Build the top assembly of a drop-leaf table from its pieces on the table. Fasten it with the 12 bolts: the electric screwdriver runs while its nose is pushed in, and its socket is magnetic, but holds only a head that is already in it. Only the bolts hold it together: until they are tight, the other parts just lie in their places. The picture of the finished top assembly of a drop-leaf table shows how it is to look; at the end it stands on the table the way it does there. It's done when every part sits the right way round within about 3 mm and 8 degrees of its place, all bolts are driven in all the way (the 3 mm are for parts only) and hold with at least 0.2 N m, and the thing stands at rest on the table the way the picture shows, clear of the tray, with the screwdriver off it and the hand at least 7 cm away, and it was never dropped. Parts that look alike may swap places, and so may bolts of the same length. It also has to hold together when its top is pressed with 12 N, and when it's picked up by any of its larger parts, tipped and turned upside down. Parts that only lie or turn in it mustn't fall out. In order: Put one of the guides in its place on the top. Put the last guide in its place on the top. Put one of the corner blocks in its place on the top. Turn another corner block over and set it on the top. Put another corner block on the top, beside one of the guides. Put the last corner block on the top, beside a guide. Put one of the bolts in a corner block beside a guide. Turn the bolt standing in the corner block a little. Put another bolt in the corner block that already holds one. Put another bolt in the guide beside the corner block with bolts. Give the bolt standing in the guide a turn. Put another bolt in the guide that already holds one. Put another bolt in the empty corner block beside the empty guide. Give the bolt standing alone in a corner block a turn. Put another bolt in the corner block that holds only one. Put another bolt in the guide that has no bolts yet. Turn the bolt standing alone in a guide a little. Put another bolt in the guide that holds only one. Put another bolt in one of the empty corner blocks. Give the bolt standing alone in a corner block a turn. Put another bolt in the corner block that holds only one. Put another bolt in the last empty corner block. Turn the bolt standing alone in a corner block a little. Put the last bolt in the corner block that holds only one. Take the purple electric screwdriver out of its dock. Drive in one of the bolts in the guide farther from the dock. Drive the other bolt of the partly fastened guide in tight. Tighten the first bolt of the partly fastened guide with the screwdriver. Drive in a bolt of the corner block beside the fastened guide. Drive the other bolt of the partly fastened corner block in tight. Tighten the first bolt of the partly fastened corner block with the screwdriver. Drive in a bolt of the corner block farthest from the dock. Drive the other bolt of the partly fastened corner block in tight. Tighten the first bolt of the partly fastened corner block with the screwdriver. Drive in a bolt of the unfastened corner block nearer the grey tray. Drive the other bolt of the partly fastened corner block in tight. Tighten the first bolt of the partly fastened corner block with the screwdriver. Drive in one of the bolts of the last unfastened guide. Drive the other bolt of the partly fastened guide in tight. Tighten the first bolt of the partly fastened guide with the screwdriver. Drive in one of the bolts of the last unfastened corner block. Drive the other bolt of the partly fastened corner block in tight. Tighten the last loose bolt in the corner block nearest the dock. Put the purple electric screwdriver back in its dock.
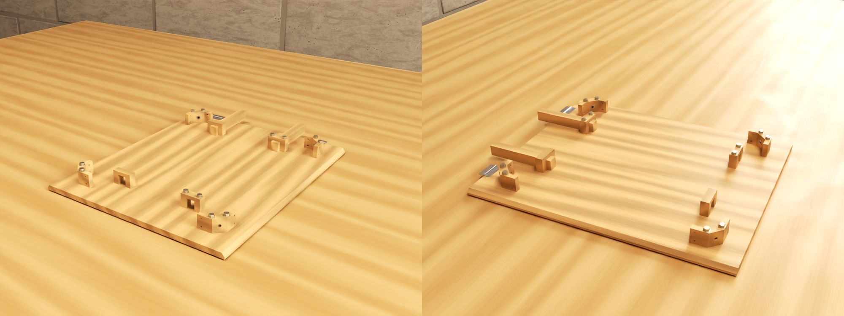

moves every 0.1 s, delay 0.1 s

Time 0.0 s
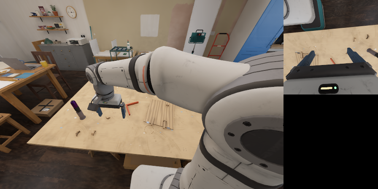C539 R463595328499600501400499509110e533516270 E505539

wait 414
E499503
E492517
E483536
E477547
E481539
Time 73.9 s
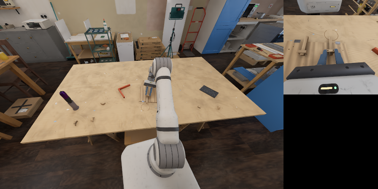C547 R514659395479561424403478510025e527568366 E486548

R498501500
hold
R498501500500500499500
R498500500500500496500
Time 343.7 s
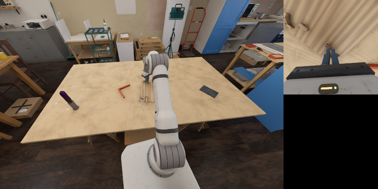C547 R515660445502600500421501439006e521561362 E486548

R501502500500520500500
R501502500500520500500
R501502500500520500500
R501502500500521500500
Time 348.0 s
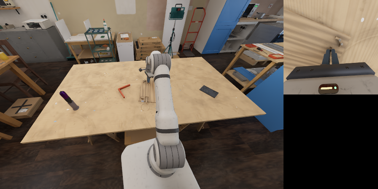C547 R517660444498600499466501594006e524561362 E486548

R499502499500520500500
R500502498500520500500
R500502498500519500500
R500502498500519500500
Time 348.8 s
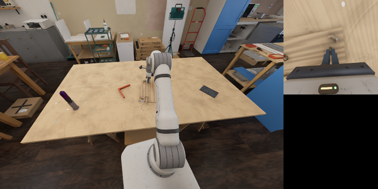C547 R517660443497600499524501597006e524559361 E486548

R499502498500520500500
R499502498500520500500
R499502499499520500500
R499502499499520500500
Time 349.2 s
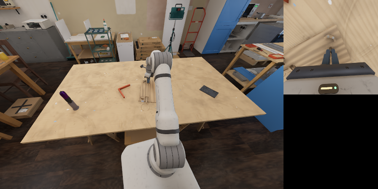C547 R517660443497600501550501586006e524558360 E486548

R499502499500519500500
R499502499500519500500
R499502499500520500500
R499502499500520500500
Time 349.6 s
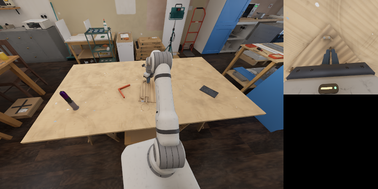C547 R517660443497600501570501572006e524558360 E486548

R498501499500520500500
R498501499500520500500
R499500500500517500500
R499499500
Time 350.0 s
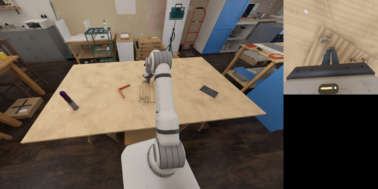C547 R517660443498600501587501549006e523557359 E486548

R499498500499503500500
hold
R500499500
hold
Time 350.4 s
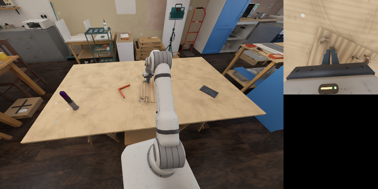C547 R516659442498600501592501538006e523557359 E486548

hold
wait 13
R500500500501500500514
R500500500501500500505
R500500500500500500500
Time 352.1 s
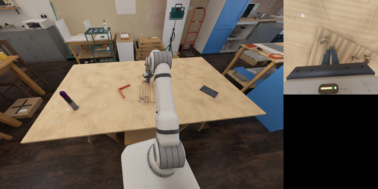C547 R517659442498600502592501539011e523557359 E486548

hold
hold
hold
hold
hold
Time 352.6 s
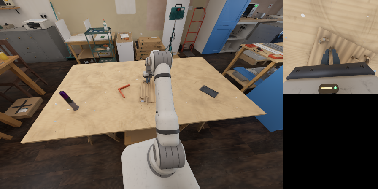C547 R517659443498600501592501539011e523557359 E486548

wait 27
R500500499500500500505
R500499500500498500500
R500499500500494499500
R500499501499490498500
R500500500499489498497
R500500501499487499500
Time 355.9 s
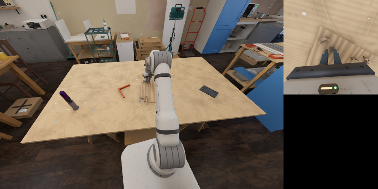C547 R516659443499600501589500545016e523557360 E486548

R501500500500483500500
R501500500500480500500
R501500500500480500500
R500500501500480500500
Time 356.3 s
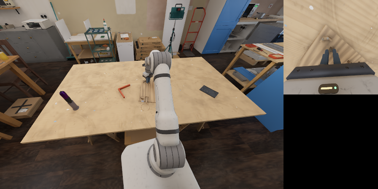C547 R517659443500600500577500564013e523558360 E486548

R501500501500480500500
R501499501500479500500
R501499501500479500500
R500500501500479500500
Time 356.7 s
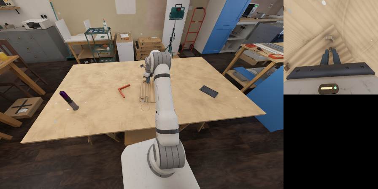C547 R517659443500600500555500584013e523558360 E486548

R500500501500480500500
R500499501500480500500
R500499500500480500500
R501500500500479500500
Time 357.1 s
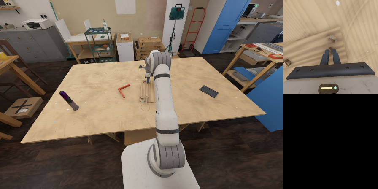C547 R517659443500600501529499596013e523558360 E486548

R501500501500479500500
R500500501500480500500
R500499501500480500500
R500499501500480500500
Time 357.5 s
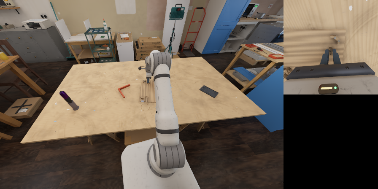C547 R517659444500600501500499600013e523559361 E486548

R500499501500479500500
R499500501500479500500
R499500501500480500500
R500500501500480500500
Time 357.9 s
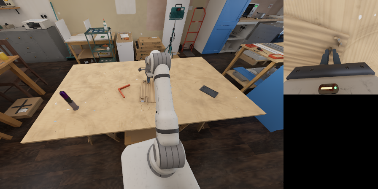C547 R517659444500600501474499597013e523559361 E486548

R500500501500480500500
R500499501500479500500
R499500501500479500500
R499500501500480500500
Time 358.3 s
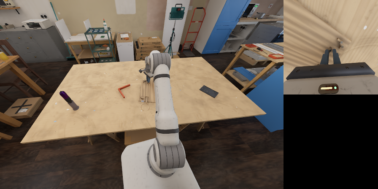C547 R517659444500600501444499583013e523560361 E486548

R499500500500480500500
R499500500500480500500
R499500500500479500500
R499500501500479500500
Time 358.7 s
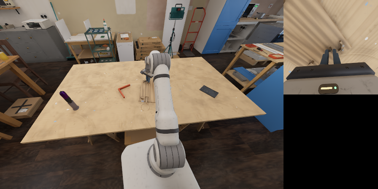C547 R516659444500600501423499564013e523560361 E486548

R499499501500480500500
R499499500500480500500
R499500500500480500500
R500500500500479500500
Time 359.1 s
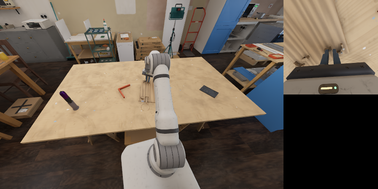C547 R516659445500600501408499539013e522560361 E486548

R499500500500479500500
R499500500500480500500
R499500500500480500500
R499500500500485500500
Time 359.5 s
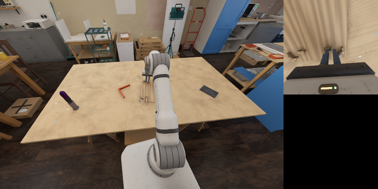C547 R516659445500600501401499510013e522560361 E486548

R499500500500492500500
hold
hold
R501499500500501500487
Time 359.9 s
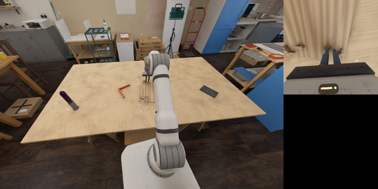C547 R516659445499600501400499496013e522560362 E486548

hold
hold
hold
hold
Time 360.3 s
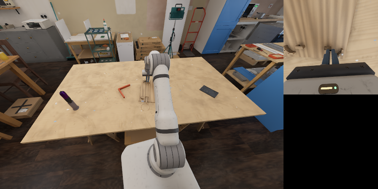C547 R516659445499600501400499497006e522560362 E486548

hold
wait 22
R500500500500500501500
R500500500498500505500
R500500500497500508500
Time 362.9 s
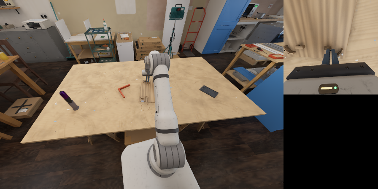C547 R516659445499600501400499497006e522560362 E486548

R500500501498500506500
R499500501
hold
hold
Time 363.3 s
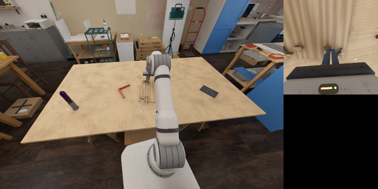C547 R516659445492600498400492497006e524562363 E486548

R501501500
hold
R501501499
hold
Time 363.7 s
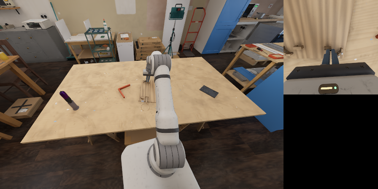C547 R516659445492600498400492497006e524562363 E486548

R500501498
R499501499
hold
R498500500
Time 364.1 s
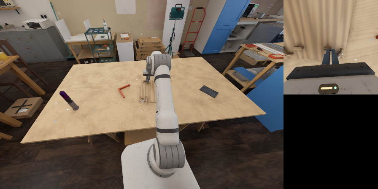C547 R516660445492600499400492497006e524562362 E486548

R498500501
R499500502
R500500502500500501500
R501500502
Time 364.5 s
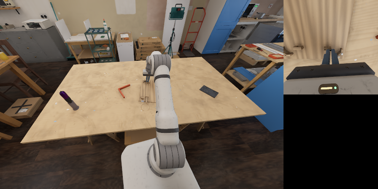C547 R515660445492600498400492497006e524562363 E486548

R502500501
R502500500
R502501499
R500501499
